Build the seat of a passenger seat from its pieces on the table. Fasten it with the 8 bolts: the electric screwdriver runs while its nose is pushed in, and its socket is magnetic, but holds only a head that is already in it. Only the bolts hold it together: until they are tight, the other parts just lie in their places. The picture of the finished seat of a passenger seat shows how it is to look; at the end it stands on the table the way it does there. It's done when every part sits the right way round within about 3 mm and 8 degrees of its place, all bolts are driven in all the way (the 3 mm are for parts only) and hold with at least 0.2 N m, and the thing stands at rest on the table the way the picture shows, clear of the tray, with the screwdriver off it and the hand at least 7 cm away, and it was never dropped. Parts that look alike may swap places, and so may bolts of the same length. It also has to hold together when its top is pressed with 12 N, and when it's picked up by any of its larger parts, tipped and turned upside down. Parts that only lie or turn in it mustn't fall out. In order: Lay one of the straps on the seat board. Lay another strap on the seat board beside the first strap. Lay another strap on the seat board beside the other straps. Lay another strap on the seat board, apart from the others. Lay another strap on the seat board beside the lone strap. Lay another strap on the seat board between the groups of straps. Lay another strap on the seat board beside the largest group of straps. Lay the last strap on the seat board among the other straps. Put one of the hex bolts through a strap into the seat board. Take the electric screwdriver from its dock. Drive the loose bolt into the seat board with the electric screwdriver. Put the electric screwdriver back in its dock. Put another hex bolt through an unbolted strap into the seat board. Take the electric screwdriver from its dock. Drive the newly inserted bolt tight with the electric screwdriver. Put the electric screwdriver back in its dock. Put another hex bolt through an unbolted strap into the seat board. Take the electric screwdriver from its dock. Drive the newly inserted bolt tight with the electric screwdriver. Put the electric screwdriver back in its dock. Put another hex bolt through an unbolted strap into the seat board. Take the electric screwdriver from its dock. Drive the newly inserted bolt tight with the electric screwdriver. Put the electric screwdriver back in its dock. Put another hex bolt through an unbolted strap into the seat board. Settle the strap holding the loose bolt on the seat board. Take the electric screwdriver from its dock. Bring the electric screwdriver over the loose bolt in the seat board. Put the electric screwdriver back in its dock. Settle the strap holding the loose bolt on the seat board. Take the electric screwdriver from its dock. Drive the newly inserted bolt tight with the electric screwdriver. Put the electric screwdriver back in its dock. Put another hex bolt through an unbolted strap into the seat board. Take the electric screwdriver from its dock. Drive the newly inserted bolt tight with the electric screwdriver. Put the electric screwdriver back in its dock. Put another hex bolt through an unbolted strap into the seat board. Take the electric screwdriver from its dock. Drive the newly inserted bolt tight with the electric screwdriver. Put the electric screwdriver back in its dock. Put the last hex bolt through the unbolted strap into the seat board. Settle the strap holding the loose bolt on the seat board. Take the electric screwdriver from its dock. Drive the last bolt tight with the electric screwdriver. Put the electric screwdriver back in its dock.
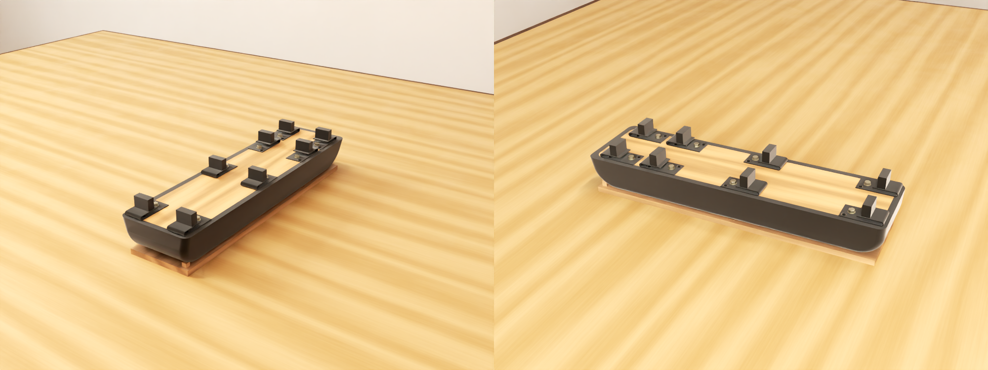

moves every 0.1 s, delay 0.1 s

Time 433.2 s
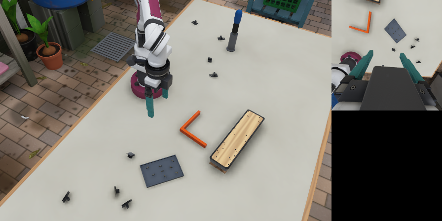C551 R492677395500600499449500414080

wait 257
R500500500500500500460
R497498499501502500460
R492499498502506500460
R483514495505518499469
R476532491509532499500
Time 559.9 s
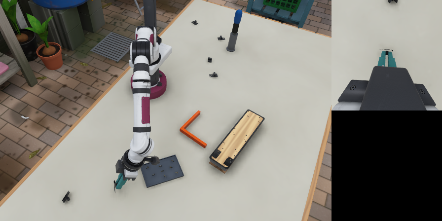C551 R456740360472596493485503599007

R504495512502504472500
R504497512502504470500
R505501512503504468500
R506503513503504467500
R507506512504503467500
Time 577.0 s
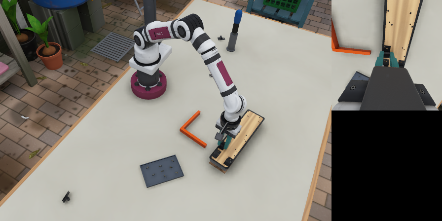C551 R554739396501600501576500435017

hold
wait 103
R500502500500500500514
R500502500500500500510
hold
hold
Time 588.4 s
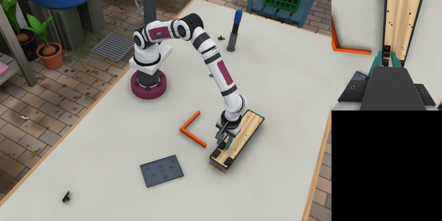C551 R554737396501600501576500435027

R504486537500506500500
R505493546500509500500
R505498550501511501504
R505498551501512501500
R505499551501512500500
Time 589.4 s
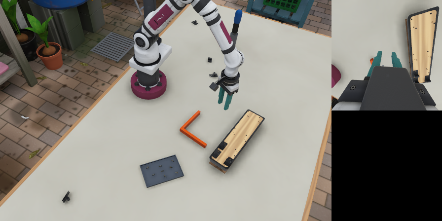C551 R560732449501600499544498410028

R502504551502513500500
R500504550502513500500
R498505550501513500500
R497507550502513500500
R498508550502512500500
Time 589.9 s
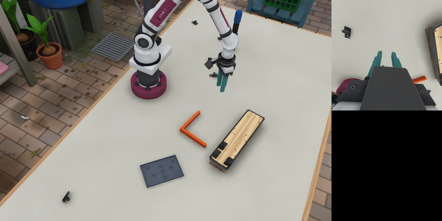C551 R560735476501600498521498402028

R499510550502512500500
R499512549502512500500
R500513547502510500500
R499514539501508500500
R499514528
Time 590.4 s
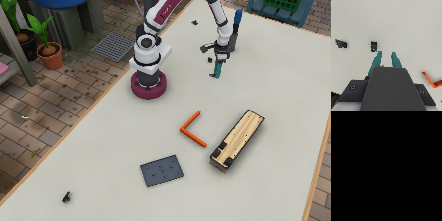C551 R560741499500600498502498400028

R499512518502502500500
R500509509
R500505504
hold
R500501500
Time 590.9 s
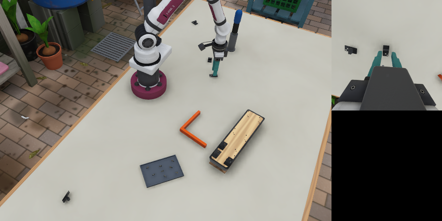C551 R560745506500600499499499400028

hold
hold
hold
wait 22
R501501501
R502503501
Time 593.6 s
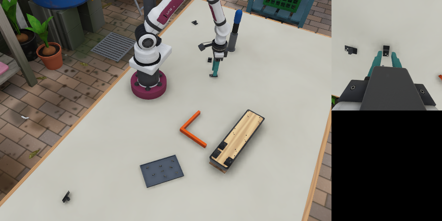C551 R560746506500600499499499400028

R502505501
R501508501
R501509501
R501506501
R500503501
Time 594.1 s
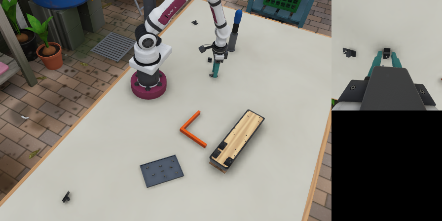C551 R561750506500600499499499400028

hold
hold
R500500500500500500495
hold
hold
R500500500500500500495
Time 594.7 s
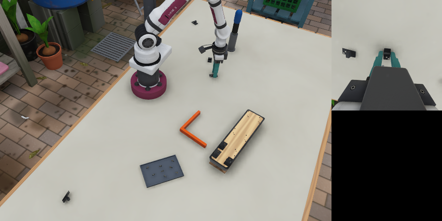C551 R561750506500600499499499400023

hold
R500500500500500500495
hold
R500500500500500500495
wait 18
R500496499
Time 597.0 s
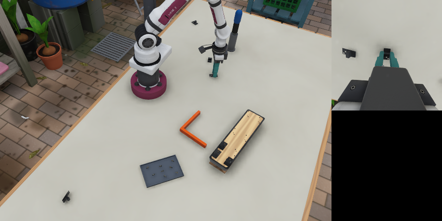C551 R561750506500600499499499400017

R501491497
R505486488500497500500
R511482475500493500500
R515481465499489500500
R517481461499486500500
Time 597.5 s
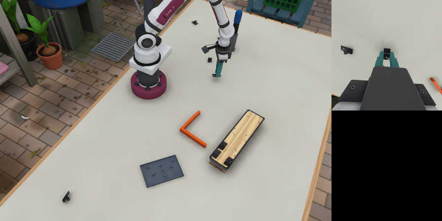C551 R566741494501600501512500401017

R518482458499484500500
R517484456499483500500
R517486455498482500500
R517487455498481500500
R518489453499481499500
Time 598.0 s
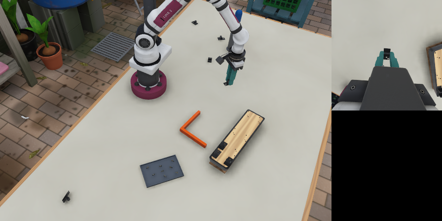C551 R574733473500600501541501409017

R518492452499482499500
R518494453498482500500
R518495455498482500500
R518498457499483499500
R517503460499485499500
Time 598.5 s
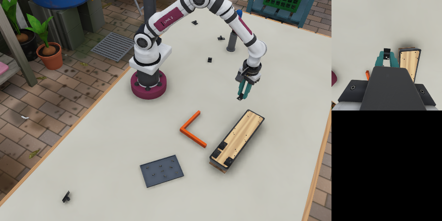C551 R584730446500600501571501429017

R514509468499489499500
R510514477499494499500
R505514487
R503510495
R502506499
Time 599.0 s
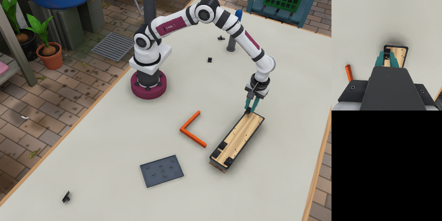C551 R588736437501600500576499435017

hold
hold
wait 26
R500502500
R501504500
R502504499
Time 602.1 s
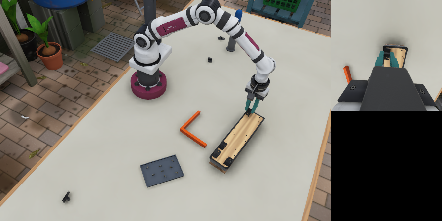C551 R588737438501600500576499435017

R502503499
R500503500
R500503500
R500503500
R500503501
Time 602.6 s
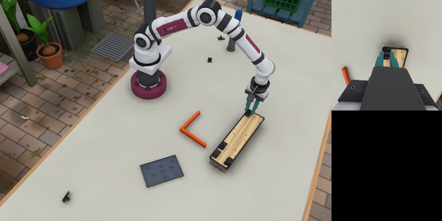C551 R589739437501600500576499435017

R500503501
hold
R500502501
hold
R499502501
R499502500
hold
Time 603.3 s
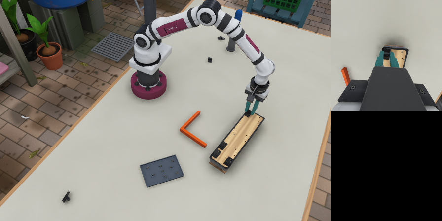C551 R589739437501600500576499435017

R500502499
hold
R501501499
R502501499
hold
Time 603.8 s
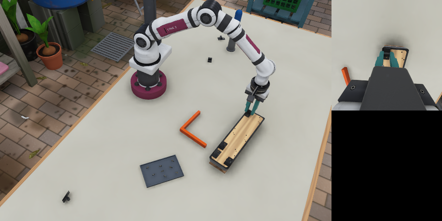C551 R589739437500600500576500435017

hold
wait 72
R500501500
R500500500499500500514
R500500500500500500510
hold
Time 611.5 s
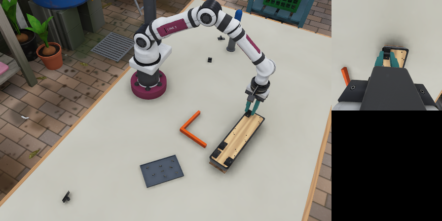C551 R589739437501600500576499435027

hold
hold
R500496500
R500489500
R497485511500499500500
R492483528500497500500
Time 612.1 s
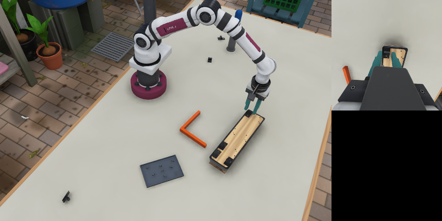C551 R588735439501600500577499436027

R486487539500496500500
R483493544500494500504
R482497547500493501500
R482498549501493501500
R483499550501492501497
